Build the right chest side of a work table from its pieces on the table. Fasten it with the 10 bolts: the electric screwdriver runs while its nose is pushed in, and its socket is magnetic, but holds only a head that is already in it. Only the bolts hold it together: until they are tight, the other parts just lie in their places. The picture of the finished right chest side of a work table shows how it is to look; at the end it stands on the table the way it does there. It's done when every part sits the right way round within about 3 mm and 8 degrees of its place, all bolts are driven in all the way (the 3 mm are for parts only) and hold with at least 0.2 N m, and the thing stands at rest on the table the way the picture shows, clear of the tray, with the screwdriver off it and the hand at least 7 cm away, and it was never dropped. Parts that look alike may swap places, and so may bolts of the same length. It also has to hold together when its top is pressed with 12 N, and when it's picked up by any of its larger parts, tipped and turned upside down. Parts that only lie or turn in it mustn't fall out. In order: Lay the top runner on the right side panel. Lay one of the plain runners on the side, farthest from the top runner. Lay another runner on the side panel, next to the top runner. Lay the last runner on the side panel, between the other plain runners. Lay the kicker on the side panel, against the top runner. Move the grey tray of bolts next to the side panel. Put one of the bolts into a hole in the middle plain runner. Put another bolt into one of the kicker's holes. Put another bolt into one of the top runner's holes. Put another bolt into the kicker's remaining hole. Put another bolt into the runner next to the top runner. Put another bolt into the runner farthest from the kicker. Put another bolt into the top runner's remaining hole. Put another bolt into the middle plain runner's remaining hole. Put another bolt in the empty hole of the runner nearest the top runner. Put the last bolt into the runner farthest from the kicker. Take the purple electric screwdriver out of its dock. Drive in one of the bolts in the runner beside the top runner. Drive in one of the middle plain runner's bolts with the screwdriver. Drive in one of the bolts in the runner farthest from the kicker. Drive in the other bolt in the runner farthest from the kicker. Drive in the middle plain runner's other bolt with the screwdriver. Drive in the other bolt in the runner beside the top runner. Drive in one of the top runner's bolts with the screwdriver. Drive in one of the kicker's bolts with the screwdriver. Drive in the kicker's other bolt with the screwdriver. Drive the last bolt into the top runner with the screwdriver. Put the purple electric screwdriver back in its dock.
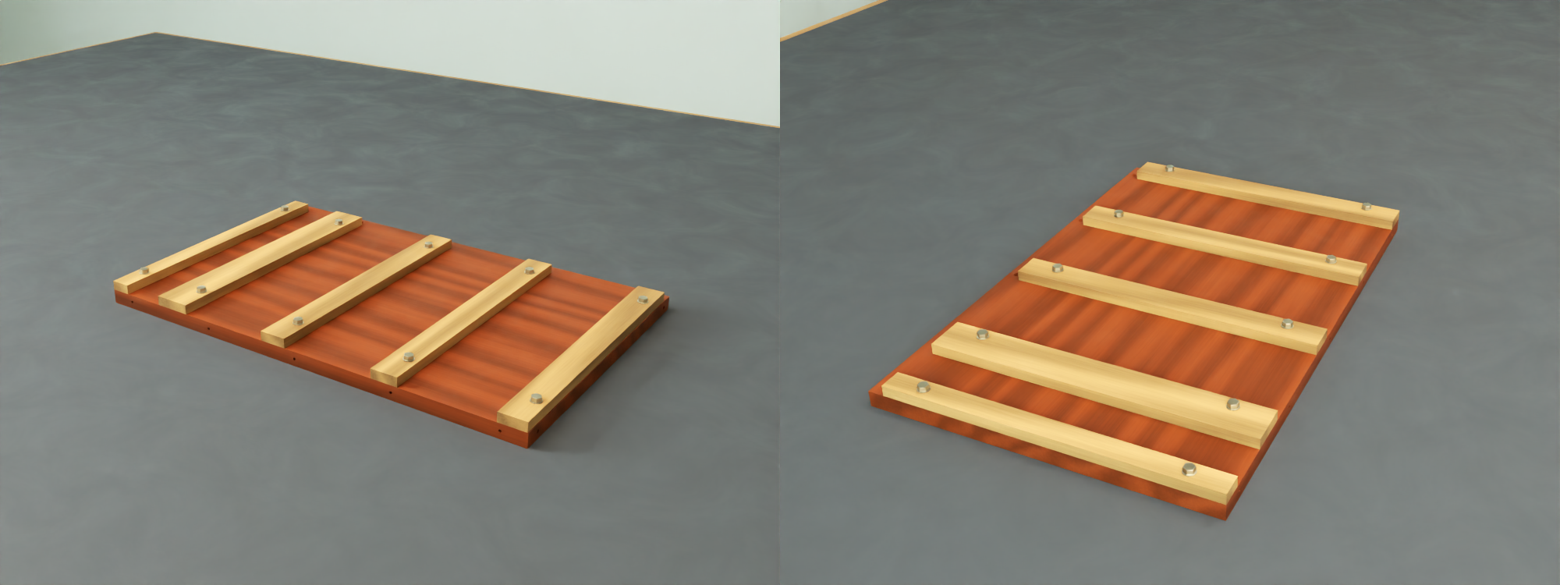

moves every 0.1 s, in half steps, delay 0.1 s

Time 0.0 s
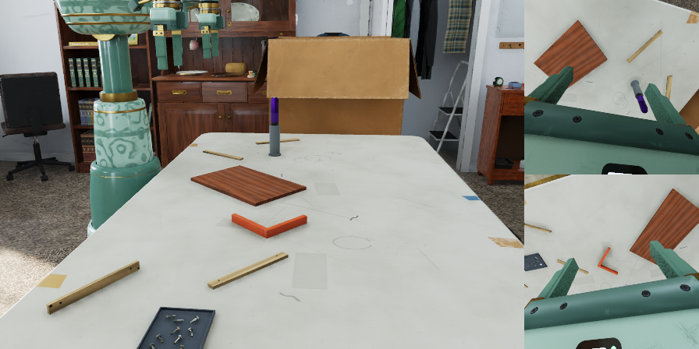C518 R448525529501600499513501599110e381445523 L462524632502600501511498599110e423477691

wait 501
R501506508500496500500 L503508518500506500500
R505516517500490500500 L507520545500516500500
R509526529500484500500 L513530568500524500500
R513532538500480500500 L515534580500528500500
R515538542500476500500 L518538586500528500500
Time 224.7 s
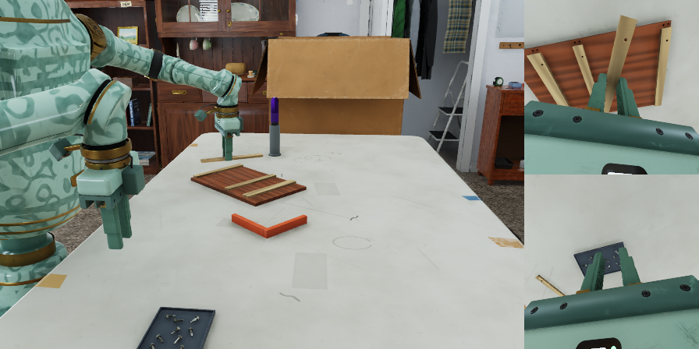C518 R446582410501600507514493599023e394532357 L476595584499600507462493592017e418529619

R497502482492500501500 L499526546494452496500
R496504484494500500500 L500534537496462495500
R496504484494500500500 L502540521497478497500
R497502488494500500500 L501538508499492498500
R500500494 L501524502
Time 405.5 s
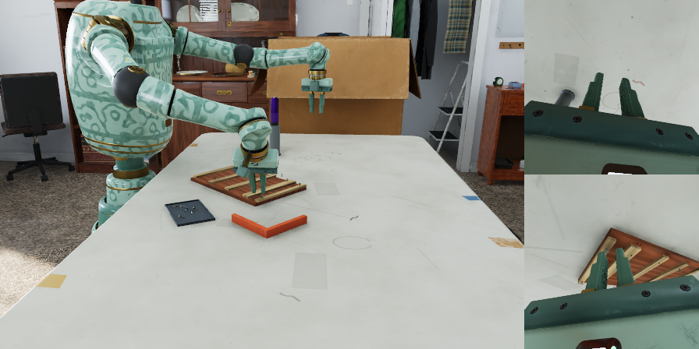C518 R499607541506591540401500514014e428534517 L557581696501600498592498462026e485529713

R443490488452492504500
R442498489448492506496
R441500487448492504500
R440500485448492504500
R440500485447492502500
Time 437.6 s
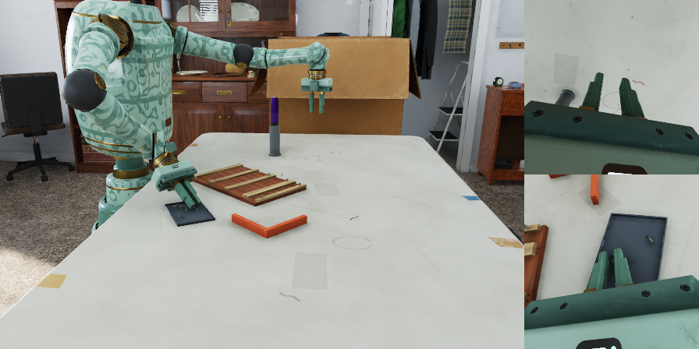C518 R459613531558562447432502427010e403535510 L557581696501600498592498462026e485529713

R500502500500500500490
hold
hold
hold
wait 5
Re460520503
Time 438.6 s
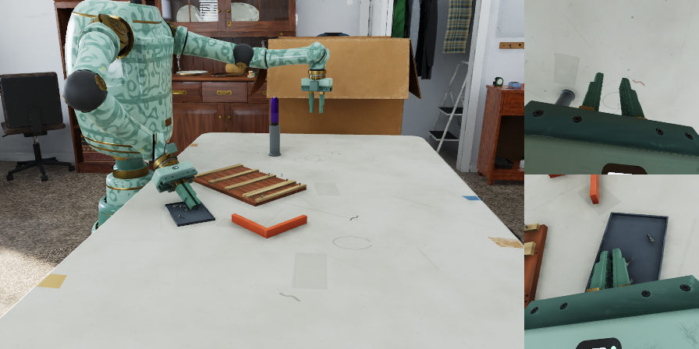C518 R459614531558561447432502427006e403536510 L557581696501600498592498462026e485529713

hold
hold
hold
hold
hold
hold
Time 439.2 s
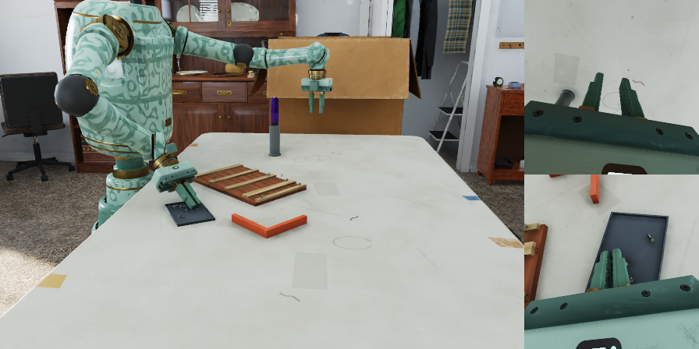C518 R459614531558562447432502427006e398538510 L557581696501600498592498462026e485529713

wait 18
R500500500
R500480504501498502500
R500454511504496505500
R501446530512490514500
R498456555519480525500
R496472575524474533500
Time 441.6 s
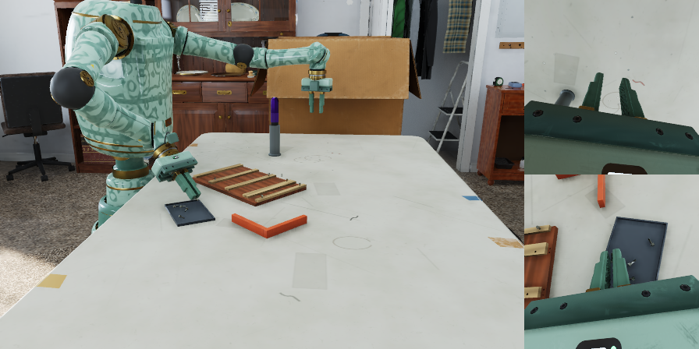C518 R460606534557567452434502425006e397533508 L557581696501600498592498462026e485529713

R496488586527472539500
R495496588525470541500
R494498587524470542500
R493500585520470544500
R494498582519468546500
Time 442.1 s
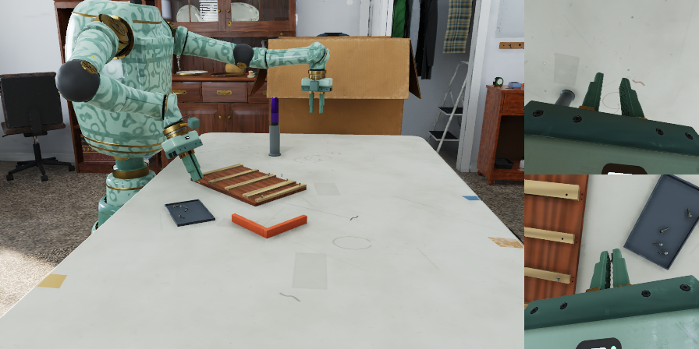C518 R459603556537591483455501410006e402530508 L557581696501600498592498462026e485529713

R494498582515468548500e578522527
R494498582513470549500
R492496581509470548500
R489494580507470549500
R489490578504470548500
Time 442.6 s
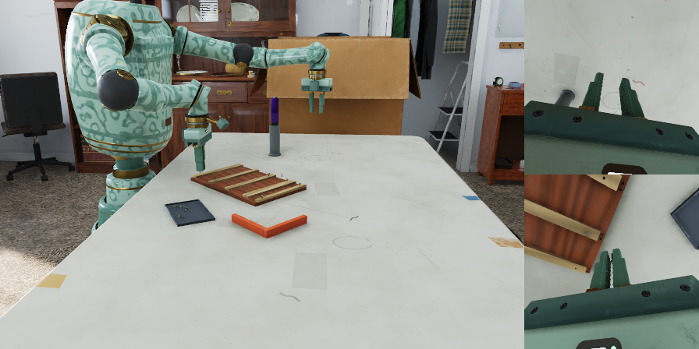C518 R457603579497600501483501402006e423537516 L557581696501600498592498462026e484528712

R490490575501470549500
R492498566498472544500
R495510556498476538500
R493522537497484525500
R493532516498494512500
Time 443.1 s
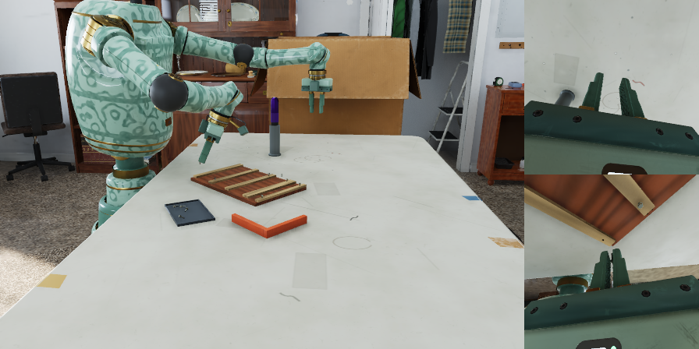C518 R455603598456590496509500400006e447541535 L557581696501600498592498462026e484528712

R495526504
hold
hold
R500500500500500500500
hold
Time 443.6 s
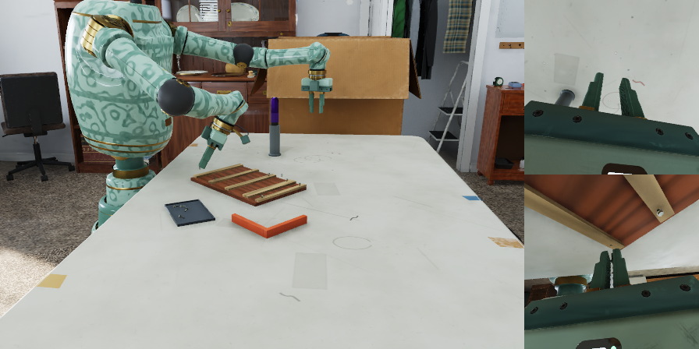C518 R455608600452587494512500401006e448544540 L557581696501600498592498462026e484528712

hold
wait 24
R497504499
R496512500
R496518500
R498514501
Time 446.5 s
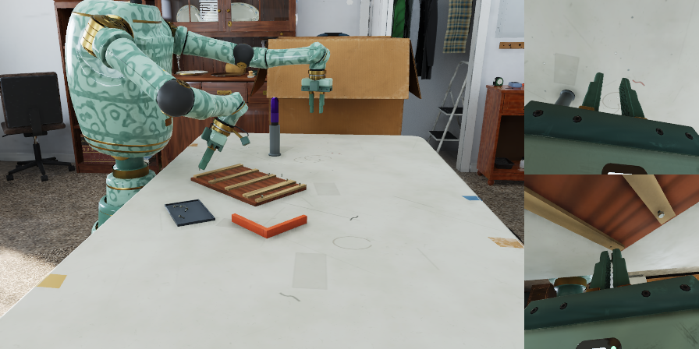C518 R454610600451587494512500401006e448545540 L557581696501600498592498462026e484528712

R500508500
R500504500
R499504498
R499504498
R500504500
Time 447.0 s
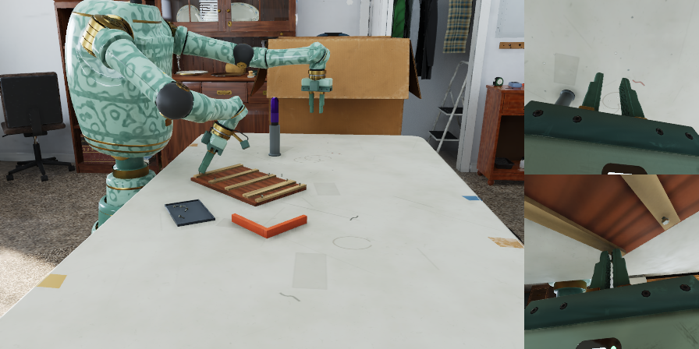C518 R454612600451587494512500401006e447546540 L557581696501600498592498462026e484528712

hold
hold
hold
hold
Re506492498
hold
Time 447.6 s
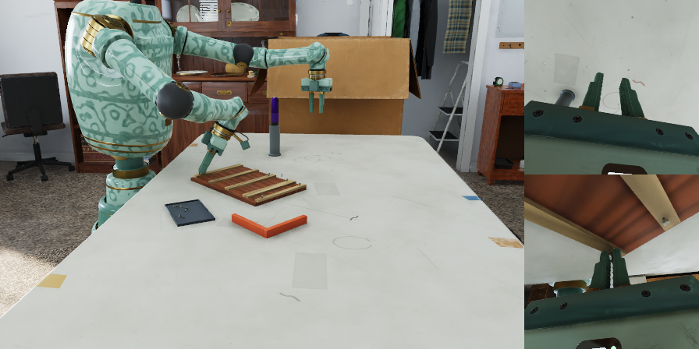C518 R454612600451587494512500401006e447546541 L557581696501600498592498462026e484528712

hold
hold
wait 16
R497502499
R497498499
R499496498
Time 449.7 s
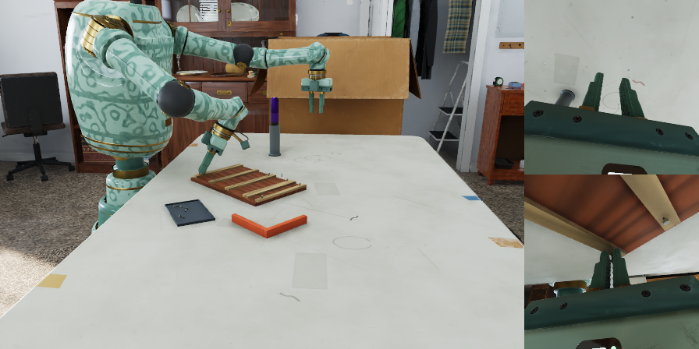C518 R454612600451587494512500401006e448545540 L557581696501600498592498462026e485529713

R500496500
hold
R500500500
R500504500
R500506500
hold
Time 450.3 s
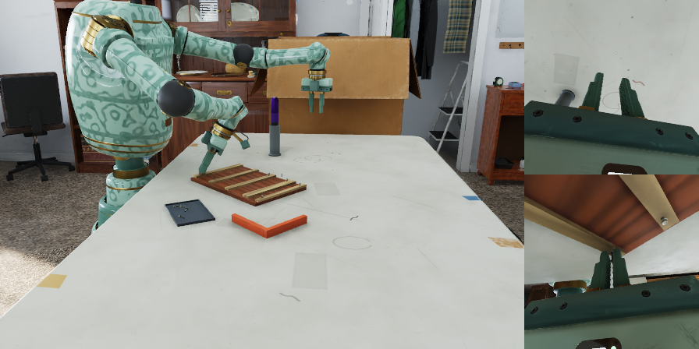C518 R455612599451587494512500401006e448545540 L557581696501600498592498462026e485529713

hold
R498500501
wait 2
Re506492498
R500500500499500498514
R500500500499500498508
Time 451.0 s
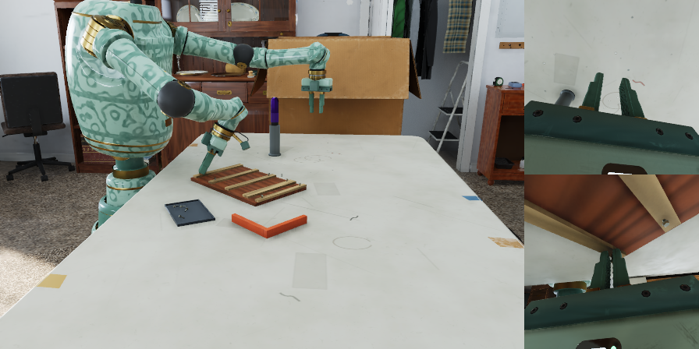C518 R455613600451587494512500401006e449545540 L557581696501600498592498462026e485529713

hold
hold
hold
hold
hold
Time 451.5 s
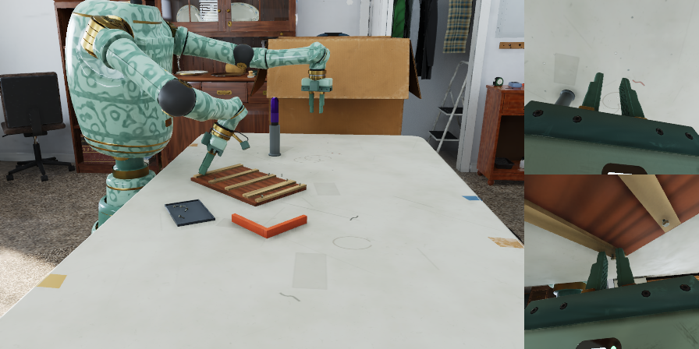C518 R455613600452588494512500401014e449544540 L557581696501600498592498462026e485529713

hold
hold
hold
hold
hold
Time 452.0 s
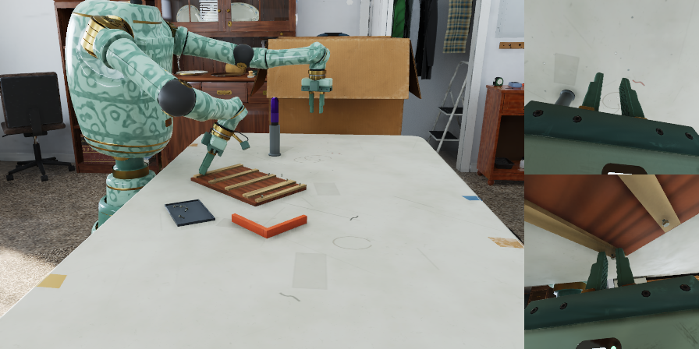C518 R455613600452588494512500401014e449544540 L557581696501600498592498462026e485529713

hold
hold
hold
hold
hold
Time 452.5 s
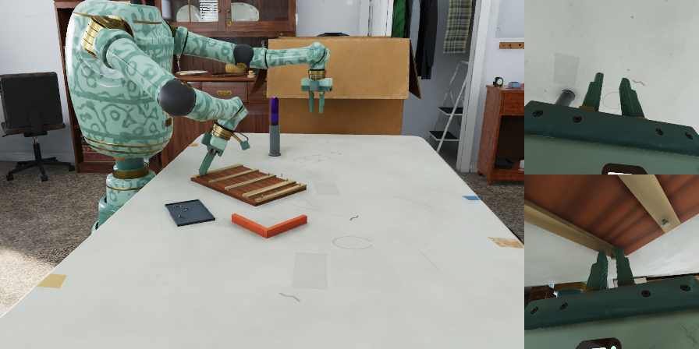C518 R455613600452588494512500401014e449544540 L557581696501600498592498462026e485529713

hold
hold
hold
hold
hold
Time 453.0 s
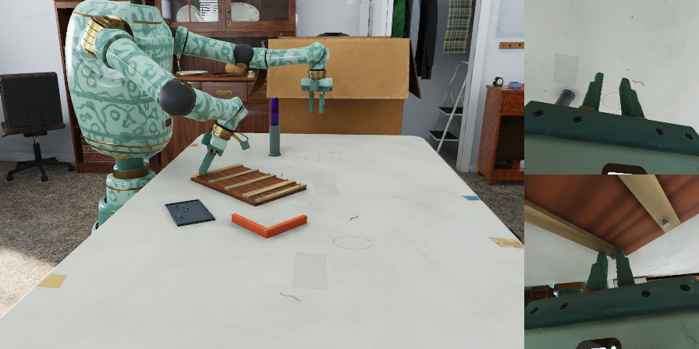C518 R455613600452588494512500401014e449544540 L557581696501600498592498462026e485529713

hold
hold
hold
hold
hold
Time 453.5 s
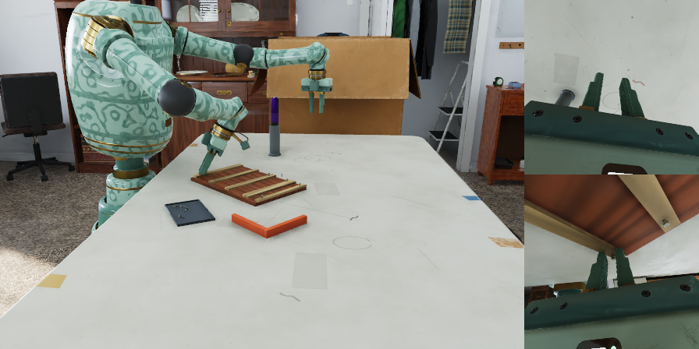C518 R455613600452588494512500401014e449544540 L557581696501600498592498462026e485529713

hold
hold
hold
hold
hold
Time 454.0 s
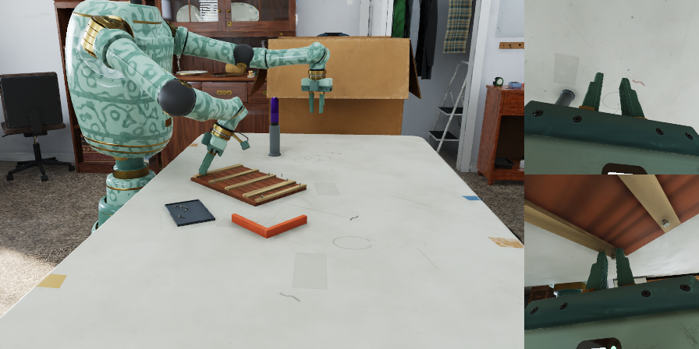C518 R455613600452588494512500401014e449544540 L557581696501600498592498462026e485529713

R497496499
R500478494500506496500
R502460488503512490500
R502462478501524482500
R504476466500534474500
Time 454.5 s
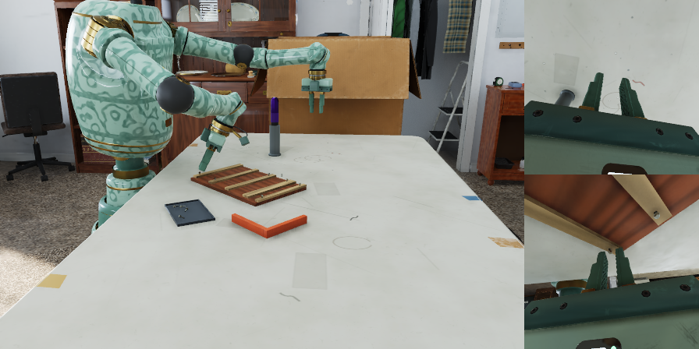C518 R455608598455589497507500400014e448542537 L557581696501600498592498462026e485529713

R505488459499540470500
R506496457496544469503
R506500457494544468500
R505502455492542469495
R505502455490542470500
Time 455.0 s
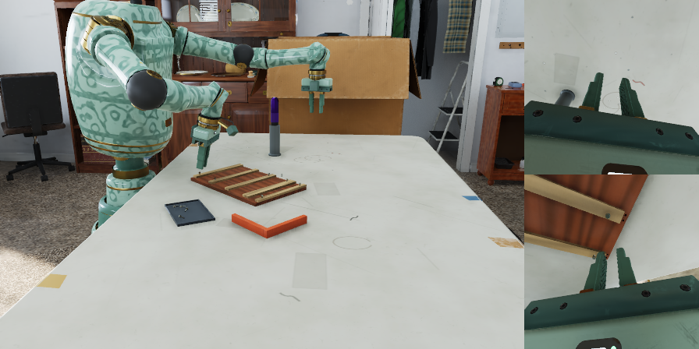C518 R457605587482598505470500404017e433537521 L557581696501600498592498462026e485529713

R505500455485544469500
R506500450482544471500
R504500446481542473500
R502498445479542476500
R500498446476544477500
